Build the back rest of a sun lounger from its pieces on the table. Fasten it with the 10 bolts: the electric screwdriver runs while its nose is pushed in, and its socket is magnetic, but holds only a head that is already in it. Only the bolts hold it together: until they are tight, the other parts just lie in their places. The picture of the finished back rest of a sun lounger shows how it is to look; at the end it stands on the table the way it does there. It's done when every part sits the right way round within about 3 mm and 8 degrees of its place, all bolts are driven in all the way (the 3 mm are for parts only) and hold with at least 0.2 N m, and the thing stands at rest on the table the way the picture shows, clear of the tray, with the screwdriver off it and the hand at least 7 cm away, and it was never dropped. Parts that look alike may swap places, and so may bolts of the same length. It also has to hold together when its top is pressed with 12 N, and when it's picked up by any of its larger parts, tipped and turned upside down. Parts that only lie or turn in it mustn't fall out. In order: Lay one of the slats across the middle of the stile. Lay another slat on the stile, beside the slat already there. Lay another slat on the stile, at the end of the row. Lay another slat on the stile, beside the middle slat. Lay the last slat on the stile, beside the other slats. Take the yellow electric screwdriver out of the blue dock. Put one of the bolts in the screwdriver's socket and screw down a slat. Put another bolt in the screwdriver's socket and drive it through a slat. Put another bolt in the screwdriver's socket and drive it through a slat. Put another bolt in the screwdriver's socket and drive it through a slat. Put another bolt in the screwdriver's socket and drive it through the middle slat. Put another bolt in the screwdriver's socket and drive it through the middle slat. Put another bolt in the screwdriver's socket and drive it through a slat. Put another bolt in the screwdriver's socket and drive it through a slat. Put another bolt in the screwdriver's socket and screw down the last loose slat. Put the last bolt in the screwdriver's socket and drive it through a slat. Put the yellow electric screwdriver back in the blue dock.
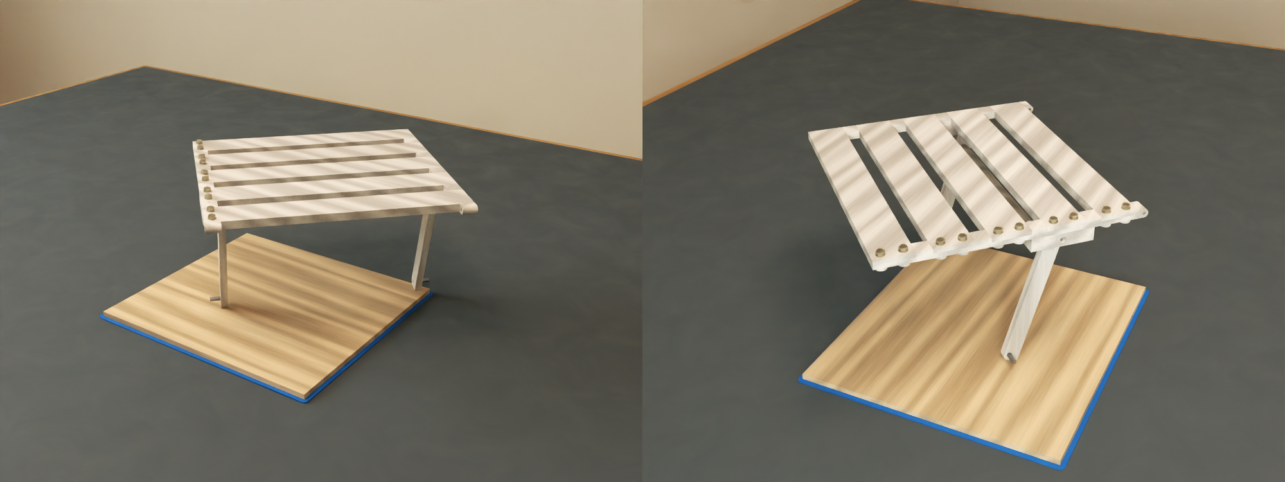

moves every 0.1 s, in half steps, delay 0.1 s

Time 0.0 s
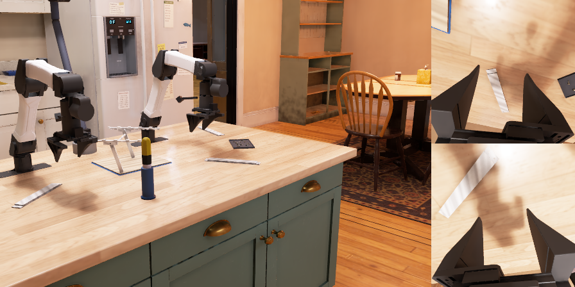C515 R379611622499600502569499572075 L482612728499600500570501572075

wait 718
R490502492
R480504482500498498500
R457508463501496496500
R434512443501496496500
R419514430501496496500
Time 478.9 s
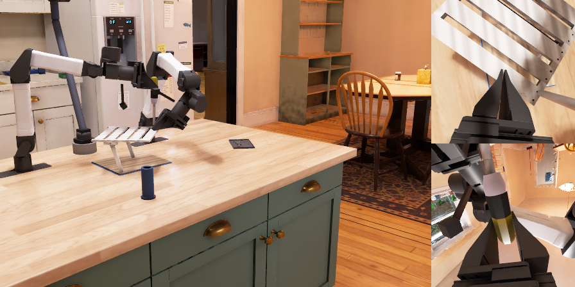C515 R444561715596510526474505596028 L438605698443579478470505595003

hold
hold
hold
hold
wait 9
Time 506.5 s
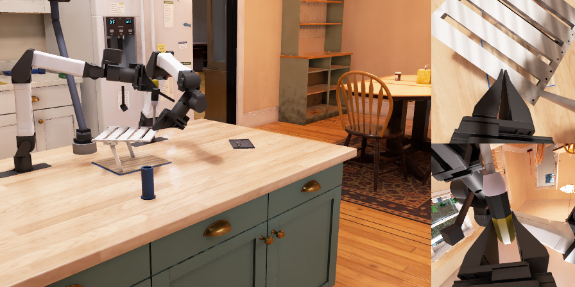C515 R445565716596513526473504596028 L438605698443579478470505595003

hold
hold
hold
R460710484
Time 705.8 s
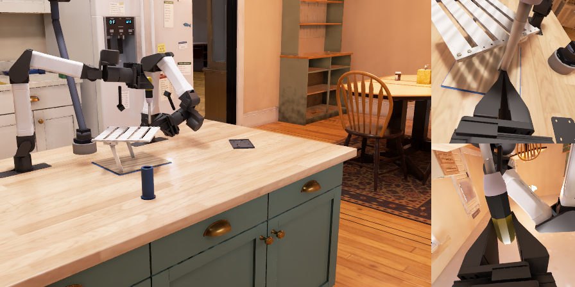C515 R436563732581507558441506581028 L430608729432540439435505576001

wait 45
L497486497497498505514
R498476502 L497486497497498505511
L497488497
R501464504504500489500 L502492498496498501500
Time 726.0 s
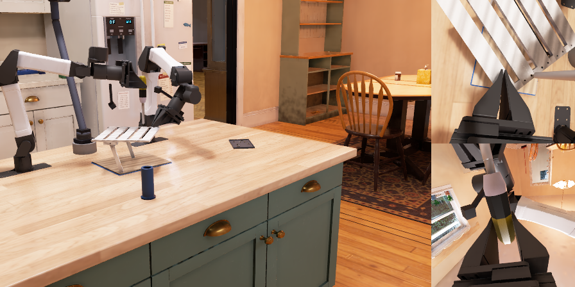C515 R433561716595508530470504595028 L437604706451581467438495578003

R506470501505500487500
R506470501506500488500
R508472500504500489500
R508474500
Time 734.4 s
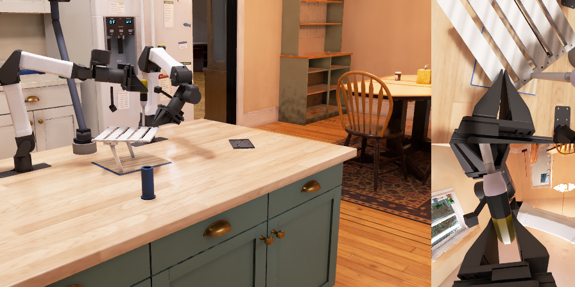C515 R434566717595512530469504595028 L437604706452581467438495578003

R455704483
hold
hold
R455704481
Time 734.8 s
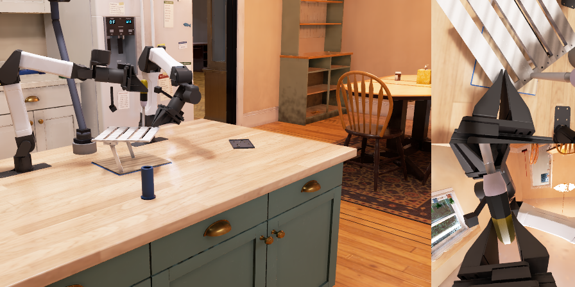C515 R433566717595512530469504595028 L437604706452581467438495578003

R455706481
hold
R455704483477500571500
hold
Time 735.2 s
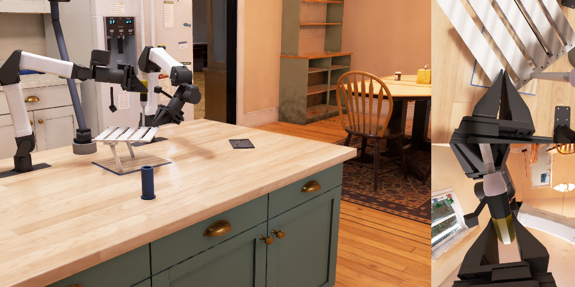C515 R434566716595512530469504595028 L437604706452581467438495578003

hold
hold
hold
R457704483
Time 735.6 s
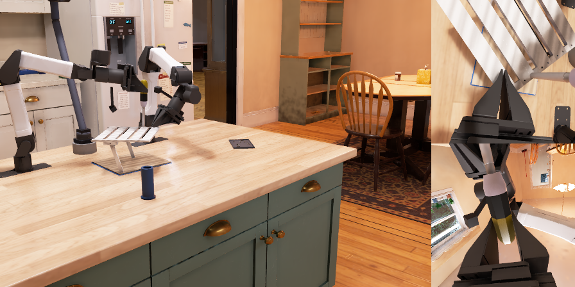C515 R434566717595513530469504595028 L437604706452581467438495578003

hold
hold
R458704485
hold
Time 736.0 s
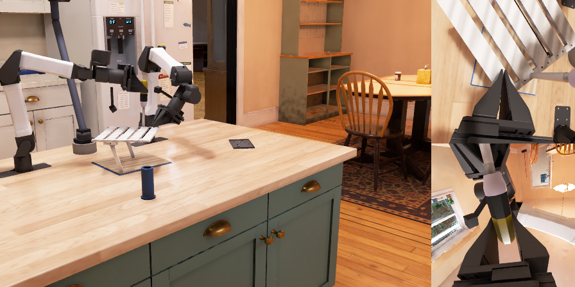C515 R434566717594513530469504595028 L437604706452581467438495578003

R457704483
hold
R455704483
hold
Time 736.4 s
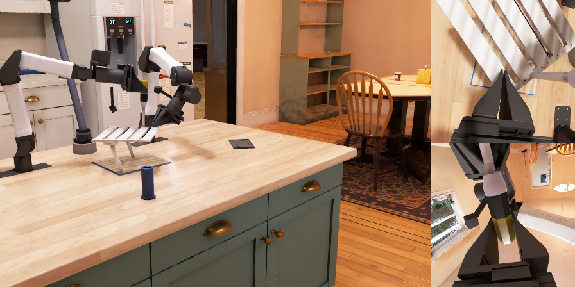C515 R434566717594513530469504595028 L437604706452581467438495578003

hold
R457704483
R457698483477502569500
R462686484478502564500
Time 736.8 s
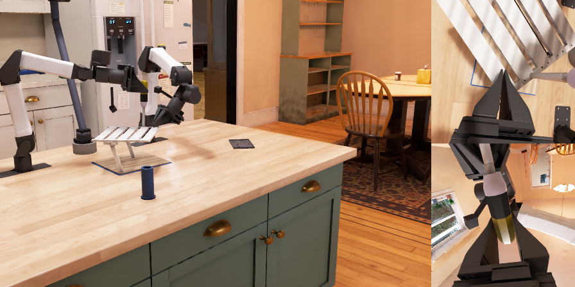C515 R434566717594513530469504595028 L437604706452581467438495578003

R472654486483502553500
R483616487486502540500
R490580492492502526500
R495546495495502515500
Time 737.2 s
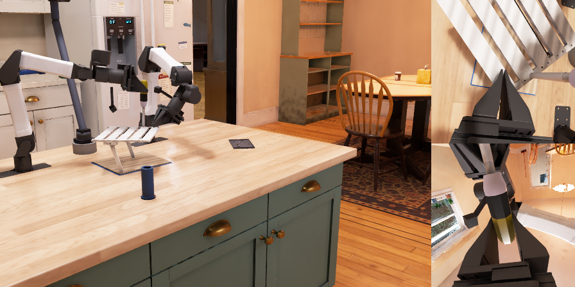C515 R434565716595512530469504595028 L437604706452581467438495578003

R497516497499502504500
R501494496500502498500
R501490496502502498500
hold
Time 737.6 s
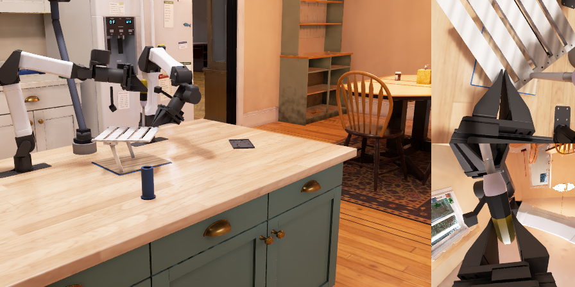C515 R434564716595510530469504595028 L437604706452581467438495578003

hold
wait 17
R500482498503502493500
R495450495504502483500 L513538513
R490418492508502472500 L513540513517500492500
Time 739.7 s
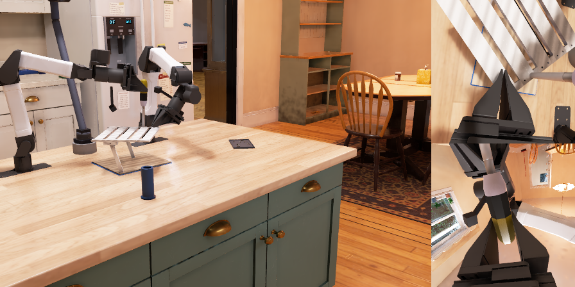C515 R434564716595510530469504595028 L437604706452581467438495578003

R485392495512502460500 L510544516519500492500
R481368496514502452500 L513548520
R478346493515502447500 L513550522521498493500
R478336493 L509554523
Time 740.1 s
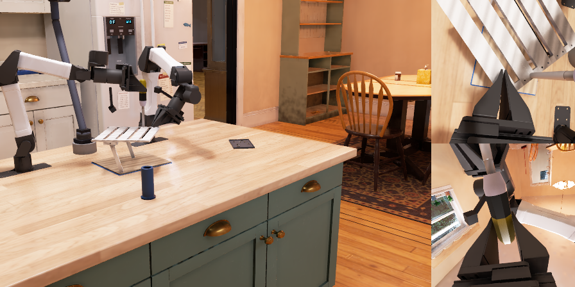C515 R432562716595506530470504595028 L437604706452581467438495578003

R482354494512502460500
R491396498507502476500
R498432498502502489500
R500452500501500494500
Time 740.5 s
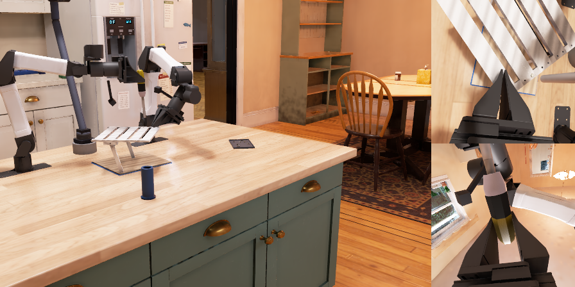C515 R431554715596500529471504596028 L437604706452581467437495578003

hold
R503452503503500487500
hold
R504450501
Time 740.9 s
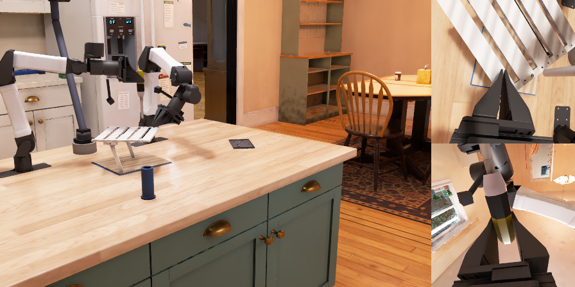C515 R431554715596504529471505596028 L437604706452581467437495578003

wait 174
L511552522
L509548521
L506540517517500494500
L507524511511500495500
L505506505507500496500
L513492505505500495500
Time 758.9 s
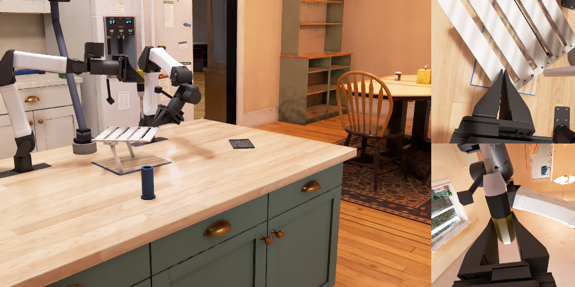C515 R431554715596504529471505596028 L437604706451580466437495578003

L525484509
L549484518506498488500
L574492530509496484500
L595502548512496481500
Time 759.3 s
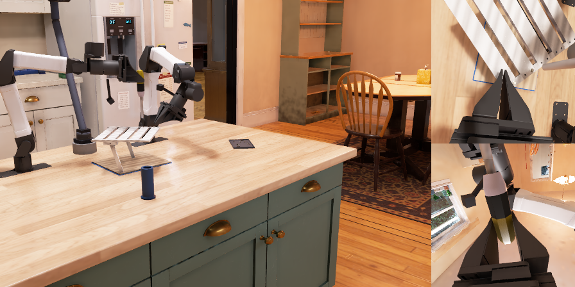C515 R431554715596504529471505596028 L441601708454582468437495577003

L608514562516496478508
L614522569518496478500
L615528573519498477500
L617532572519498477500
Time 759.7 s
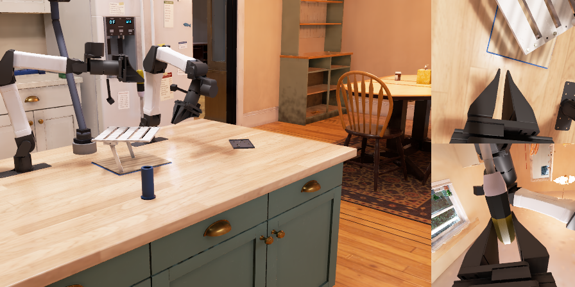C515 R431554715596504529471505596028 L459603718465590474434496575011

L617538574517498476500
L613542575518500478500
L609544574519500477500
L605546573522500479500
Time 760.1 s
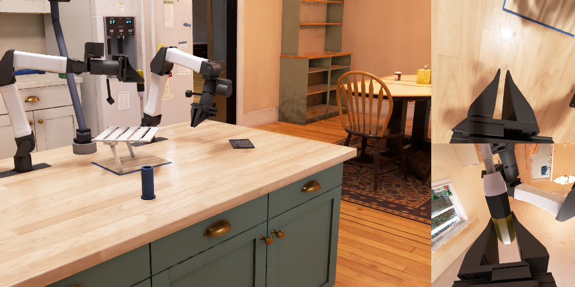C515 R431554715596504529471505596028 L478610730478596484433497575011

L603548575522500479500
L603548577520500479500
L602546580520500479500
L602546580520498479500
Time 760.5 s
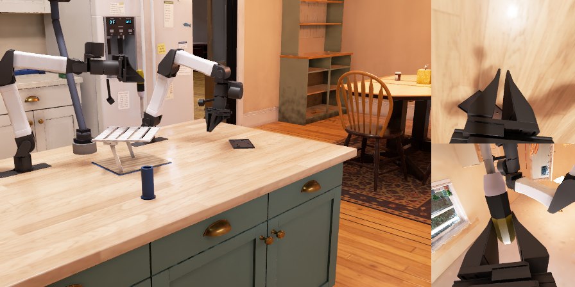C515 R431554715596504529471505596028 L494617743489599496433496574011

L601546576520498479500
L599544576520500479500
L599544576520500479500
L600546578520500479500
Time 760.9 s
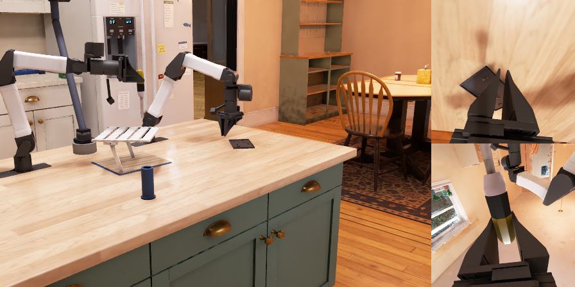C515 R431554715596504529471505596028 L510625756501600507432496573011

L597546575520500481500
L577540561517500486500
L557530545512500489500
L533518527
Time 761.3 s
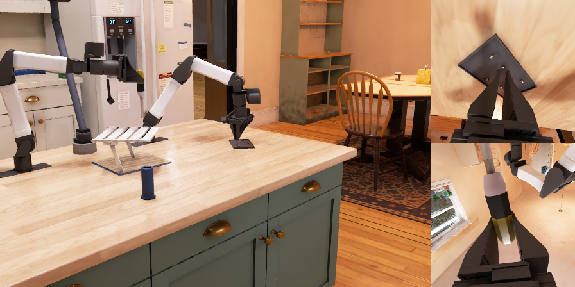C515 R431554715596504529471505596028 L524631767511598518432495573011

L520510516
hold
hold
hold
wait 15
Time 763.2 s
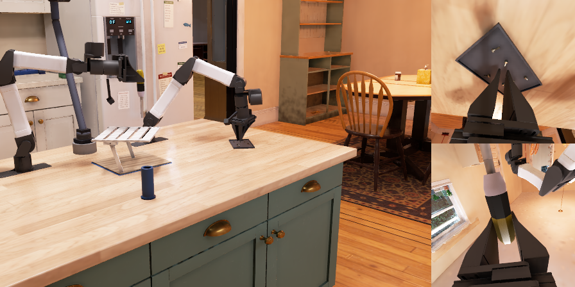C515 R431554715596504529471505596028 L527633769513597519432495573011

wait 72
L507506505
L505512505502498500500
L504518507
L500524508502496502500
L494532508503496503500
L490534508
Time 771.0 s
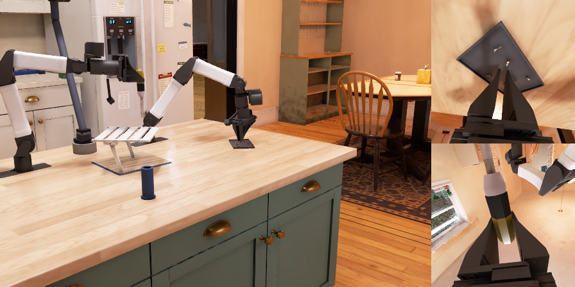C515 R431554715596504529471505596028 L527633769514597519431496572011

L492532508
L493526506503498503500
hold
L497514507
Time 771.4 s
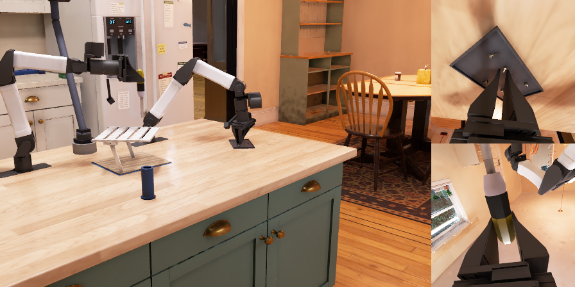C515 R431554715596504529471505596028 L526637769513597519431495572011

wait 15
L497514505
L496514501
L496516499501500504500
hold
L496516501
hold
L496516501500500502489
hold
hold
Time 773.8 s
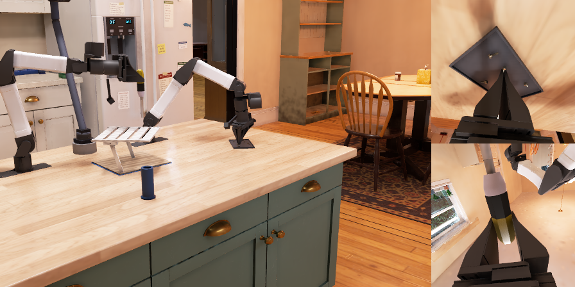C515 R431554715596504529471505596028 L526637769513597519431495572001

hold
L496508501
L498492500
L500478498500500500500
L503466497499500496500
L508464498
hold
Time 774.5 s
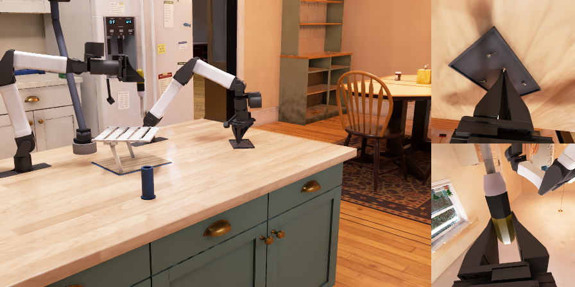C515 R431554715596504529471505596028 L525635769512597519431494572001

hold
hold
hold
hold
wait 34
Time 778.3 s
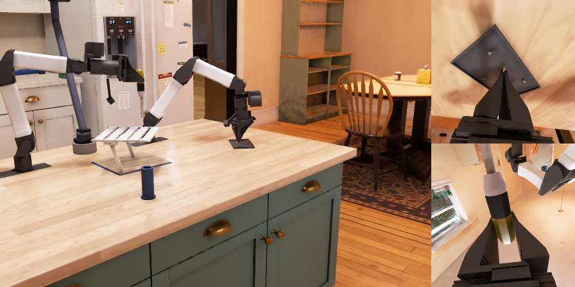C515 R431554715596504529471505596028 L525634769512597519431494572001

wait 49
R502452502 L505480497
R506444507504494483500 L492480492496500499500
R509434514506488480500 L472482486491500506500
R516432535505472478500 L445476473483500514500
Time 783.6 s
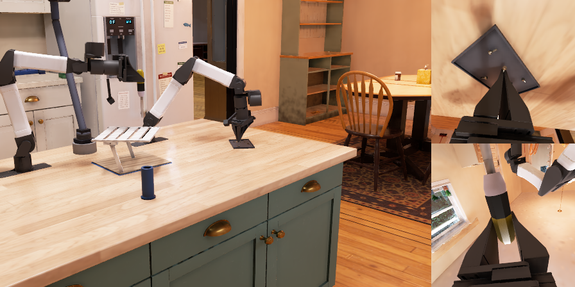C515 R431554716595504531469505595028 L525633768512598518431495572001

R521438549505462478500 L418472463476502522500
R523450556501452479500 L400468457471504527500
R519462555499446478500 L394466456470504529500
R519476549497444478500 L389464455468504532500
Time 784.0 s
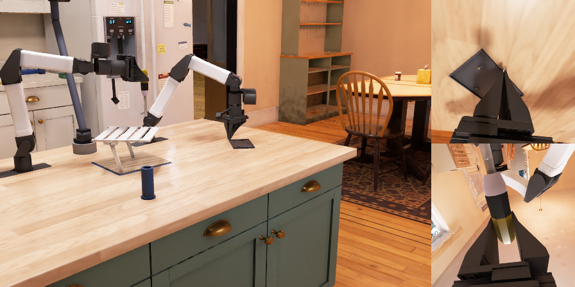C515 R434555724585503552448505585028 L512629763499600505433496574001

R519486541495448479500 L389464453466504532500
R519484529495458479500 L387468454466504532500
R514476517498470480500 L387472454466502532500
R510462508500482480500 L385474454466502532500
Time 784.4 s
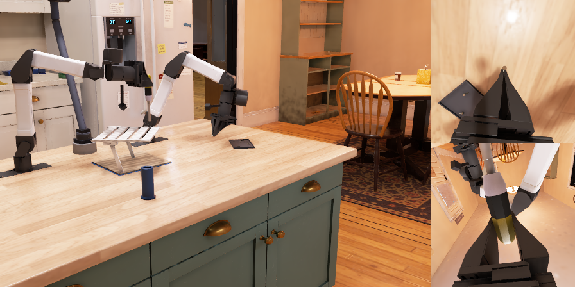C515 R436561731567505574426507567028 L494625755480597486434498575001

L387474454466502532500
L385474454466502532500
L385476452464502533500
R508450498 L387476454464504533500
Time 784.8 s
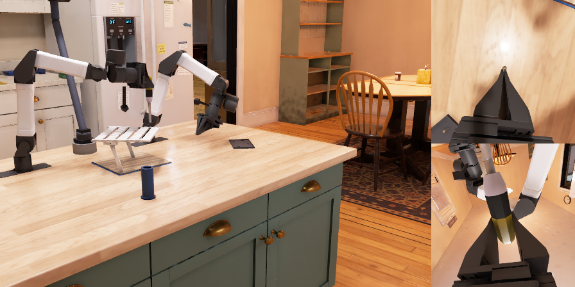C515 R436562732563506578422508562028 L475621747463587467434500576001

L389476453464504533500
L391476453464504533500
L391474453464502533500
L391472455464502533500
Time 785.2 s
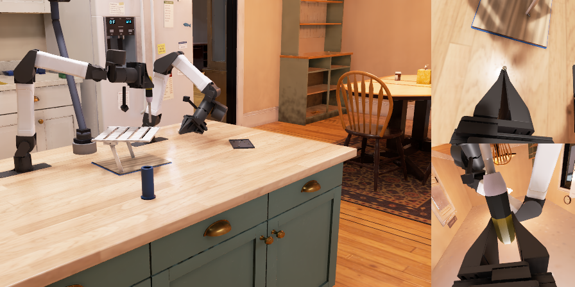C515 R436562732563506578422508563028 L457618739446569452435503576001

L391470455464504533500
L394470458466504532500
L399472461468504532500
L416478472473502527500
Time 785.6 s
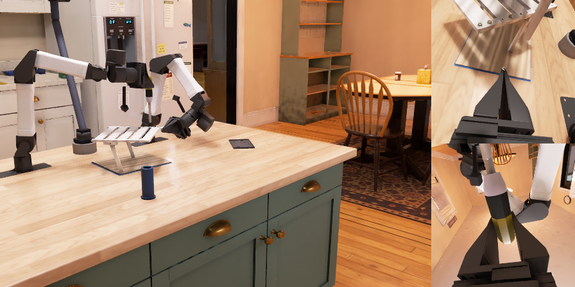C515 R436562732563506578422508563028 L440614731434547441435504576001

L437482483480502519500
L461488492486502511500
hold
hold
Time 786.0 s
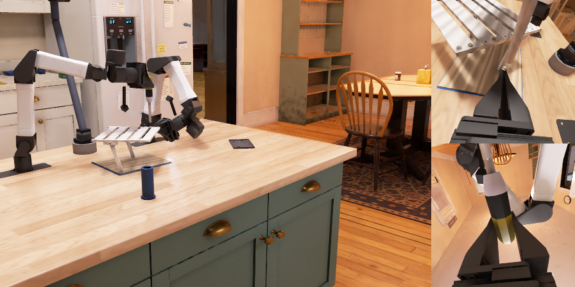C515 R436562732563506578422508563028 L430611728429533438436505576001

hold
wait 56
L502492502498500498500
R506452501 L509486504497500495500
R506454501 L512480506
